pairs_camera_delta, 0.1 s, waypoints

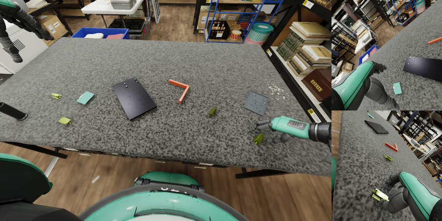R 418 109 487, -2 53 85, -66 -65 39, 32, tips 15 23 124, 23 70 126, 6 71 125, -9 40 66, -21 39 59. L -374 -183 323, 2 55 83, -11 83 -55, 96, tips 15 12 123, 21 -106 124, 4 -106 125, -13 -107 122, -28 -104 102. Base. Camera 509, -1 -55 -83

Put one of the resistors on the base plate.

R: position x=+0 y=+8 z=+14 rotation rx=+0.2 ry=+0.3 rz=-0.3 grip=-1 thumb thumb_x=+0 thumb_y=+0 thumb_z=+1 index index_x=+0 index_y=+0 index_z=+0 middle middle_x=+0 middle_y=+0 middle_z=+0 ring ring_x=+0 ring_y=+0 ring_z=+0 little little_x=+0 little_y=+0 little_z=+0 | L: position x=+0 y=+0 z=+0
